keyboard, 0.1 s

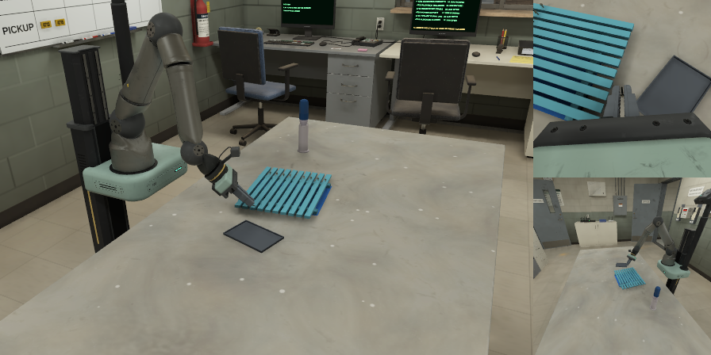R -62 664 1259, 68 73 3, 5 0 -100, 6. Base. Camera 725, -1 42 91, 100 2 0

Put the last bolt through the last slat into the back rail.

> d1 r1 w13 q3 j3 x6
